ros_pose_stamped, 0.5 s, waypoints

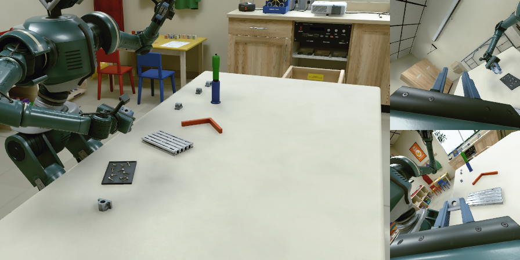R 363 -131 192, -17 97 -17, 93 10 -36, 24. L 349 195 470, 38 -92 8, -45 -26 -85, 35. Base. Camera 1052 -1245 682, -34 85 -39, 93 37 -1
right_pose: {position: {x: 0.3633, y: -0.1306, z: 0.1919}, orientation: {x: -0.592, y: -0.486, z: -0.317, w: 0.560}}
right_gripper: {position: 0.0235}
left_pose: {position: {x: 0.3490, y: 0.1948, z: 0.4700}, orientation: {x: 0.303, y: -0.605, z: 0.734, w: 0.056}}
left_gripper: {position: 0.0346}
base: {forward: 0.0000, left: 0.0000, turn_left: 0.000}

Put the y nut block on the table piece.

right_pose: {position: {x: 0.3792, y: -0.0799, z: 0.2159}, orientation: {x: -0.585, y: -0.355, z: -0.361, w: 0.633}}
right_gripper: {position: 0.0010}
left_pose: {position: {x: 0.3788, y: 0.2109, z: 0.4758}, orientation: {x: 0.376, y: -0.453, z: 0.800, w: 0.119}}
